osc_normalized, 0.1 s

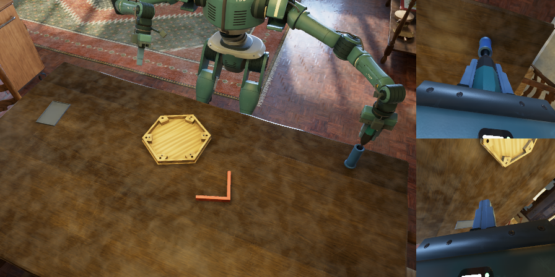R 428 -275 264, 50 0 -87, 61 71 35, 0. L 407 682 190, 0 -1 -100, 0 100 -1, 34. Base. Camera 1367 428 1111, -59 -24 -77, -38 92 0

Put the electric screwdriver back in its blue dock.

[0.000, 0.000, 0.000, 0.000, 0.000, 0.000, 1.00, -0.006, 0.002, -0.044, 0.000, 0.000, 0.000, 1.00, 0.000, 0.000, 0.000]
